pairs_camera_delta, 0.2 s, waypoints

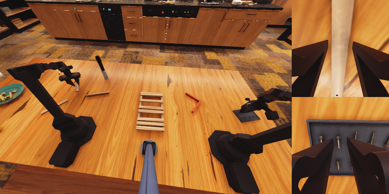R 700 107 703, 0 58 81, 97 -20 14, 17. L -618 -111 866, 0 59 81, -94 27 -19, 31. Camera 659, 0 -59 -81

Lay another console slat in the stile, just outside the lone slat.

R: rotation rx=+0.0 ry=+0.0 rz=+0.0 grip=+1 | L: position x=-2 y=-2 z=+5 rotation rx=+0.1 ry=+0.0 rz=+0.0
